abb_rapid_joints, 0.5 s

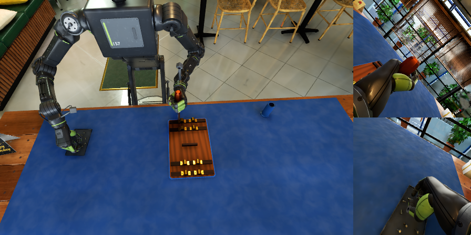R joints 19 50 -29 103 47 -54 32, 489 -263 16, -2 25 -97, 100 6 0, 2, tips 18 34 106, 18 59 108, 7 44 74, -10 40 66, -21 39 59. L joints -25 27 -5 133 -38 -14 145, 416 188 200, 68 -73 3, -73 -68 -10, 0, tips 35 -63 103, 20 -37 69, 5 -36 69, -9 -32 65, -22 -30 62. Torso joints 391. Base. Camera 860 225 824, -53 0 -85, 4 100 -2
T_ROB_R: MoveAbsJ [18.6,50.5,-29.1,103.0,47.3,-54.4,31.6], vmax, fine, tool0;
T_ROB_R: g_MoveTo 1.8;
T_ROB_R: Set_thumb [17.6,34.5,106.3];
T_ROB_R: Set_index [18.4,58.9,107.9];
T_ROB_R: Set_middle [6.5,43.6,74.0];
T_ROB_R: Set_ring [-9.7,40.3,65.8];
T_ROB_R: Set_little [-21.3,39.4,59.4];
T_ROB_L: MoveAbsJ [-25.1,27.3,-5.4,133.1,-37.9,-14.4,145.0], vmax, fine, tool0;
T_ROB_L: g_MoveTo 0.0;
T_ROB_L: Set_thumb [35.2,-63.4,102.6];
T_ROB_L: Set_index [19.9,-37.0,68.8];
T_ROB_L: Set_middle [5.1,-35.6,68.8];
T_ROB_L: Set_ring [-9.1,-31.7,64.6];
T_ROB_L: Set_little [-21.9,-30.0,62.3];
Set_torso [391.0];
Set_base [0.0,0.0,0.0];

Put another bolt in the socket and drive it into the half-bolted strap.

T_ROB_R: MoveAbsJ [19.2,49.0,-30.3,99.9,47.6,-52.7,29.2], vmax, fine, tool0;
T_ROB_R: g_MoveTo 1.9;
T_ROB_R: Set_thumb [17.7,34.4,106.5];
T_ROB_R: Set_index [17.9,59.0,108.2];
T_ROB_R: Set_middle [6.5,43.6,74.1];
T_ROB_R: Set_ring [-9.7,40.4,65.5];
T_ROB_R: Set_little [-21.1,39.5,59.1];
T_ROB_L: MoveAbsJ [-25.1,27.8,-5.5,133.4,-37.2,-15.1,144.4], vmax, fine, tool0;
T_ROB_L: Set_thumb [34.6,-65.7,101.5];
T_ROB_L: Set_index [21.0,-47.0,57.8];
T_ROB_L: Set_middle [4.6,-45.6,57.7];
T_ROB_L: Set_ring [-11.0,-42.6,52.4];
T_ROB_L: Set_little [-21.9,-41.0,46.3];
Set_base [0.0,0.1,0.0];
